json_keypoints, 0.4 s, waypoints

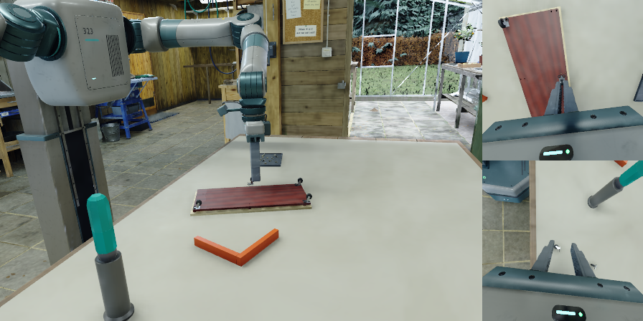R 378 -707 845, 26 30 -92, 96 -14 23, 43. L 602 -16 812, 0 0 -100, -36 93 0, 7. Base. Camera 882 -897 1156, -33 89 -30, 94 33 -5
{"right": {"points": [345.7, -743.0, 954.7, 347.2, -702.8, 837.3, 407.8, -711.9, 851.9]}, "left": {"points": [601.7, -15.7, 932.1, 597.1, -3.8, 812.1, 606.6, -28.6, 812.2]}, "base": [0.0, 0.0, 0.000]}

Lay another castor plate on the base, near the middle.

{"right": {"points": [345.3, -773.6, 929.0, 349.4, -734.8, 811.2, 408.9, -750.6, 825.0]}, "left": {"points": [601.6, -15.8, 932.1, 598.3, -6.8, 812.1, 605.4, -25.5, 812.2]}, "base": [0.0, 0.1, 0.000]}
